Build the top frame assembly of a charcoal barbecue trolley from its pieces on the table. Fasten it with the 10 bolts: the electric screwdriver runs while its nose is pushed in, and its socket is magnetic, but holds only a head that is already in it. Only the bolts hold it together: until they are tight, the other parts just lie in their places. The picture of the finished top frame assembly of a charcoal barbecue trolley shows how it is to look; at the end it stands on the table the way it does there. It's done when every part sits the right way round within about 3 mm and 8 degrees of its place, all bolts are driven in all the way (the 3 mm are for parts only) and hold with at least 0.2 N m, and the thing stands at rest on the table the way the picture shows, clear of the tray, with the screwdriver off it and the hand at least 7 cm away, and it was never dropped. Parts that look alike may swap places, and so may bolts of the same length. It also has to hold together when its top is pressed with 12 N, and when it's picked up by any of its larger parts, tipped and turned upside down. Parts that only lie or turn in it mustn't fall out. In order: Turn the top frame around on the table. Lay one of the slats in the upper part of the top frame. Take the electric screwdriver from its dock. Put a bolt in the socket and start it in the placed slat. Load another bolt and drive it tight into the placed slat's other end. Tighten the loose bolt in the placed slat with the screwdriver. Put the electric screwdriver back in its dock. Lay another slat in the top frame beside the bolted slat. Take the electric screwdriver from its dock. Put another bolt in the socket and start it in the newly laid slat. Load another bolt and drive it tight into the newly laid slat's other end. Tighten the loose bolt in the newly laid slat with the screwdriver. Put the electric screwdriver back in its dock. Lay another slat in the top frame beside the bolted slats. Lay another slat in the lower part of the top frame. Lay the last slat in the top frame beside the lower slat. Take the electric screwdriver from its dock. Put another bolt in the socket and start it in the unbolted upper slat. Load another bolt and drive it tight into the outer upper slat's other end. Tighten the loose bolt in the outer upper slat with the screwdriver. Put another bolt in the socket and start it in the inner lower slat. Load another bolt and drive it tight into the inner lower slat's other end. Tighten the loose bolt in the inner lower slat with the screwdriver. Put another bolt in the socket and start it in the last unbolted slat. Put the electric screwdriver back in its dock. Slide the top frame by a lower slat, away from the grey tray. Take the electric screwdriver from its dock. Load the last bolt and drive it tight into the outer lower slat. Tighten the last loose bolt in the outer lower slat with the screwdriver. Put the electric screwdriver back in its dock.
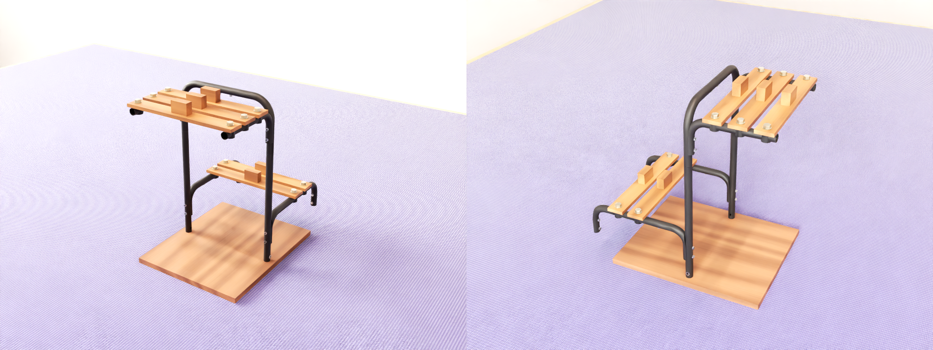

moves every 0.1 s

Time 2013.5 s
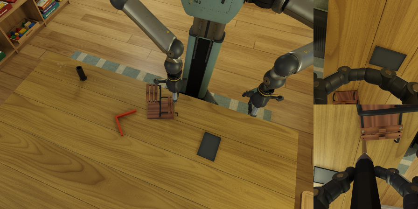C558 R525726405510600502502498600021t500478644i523577645m500517645r477578645e469619448 L612719378497600501481500402000t500506628i523410639m500495630r477420644e678632408

Re501503502 L503498500
L500499501500500499500e495498497
hold
hold
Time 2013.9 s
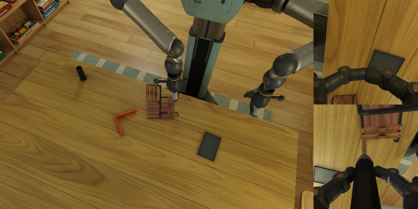C558 R526725405510600501502499600021t500478644i523577645m500517645r477578645e469619448 L613718378500600500481500402000t500506628i523410639m500495630r477420644e677631407

hold
hold
hold
hold
hold
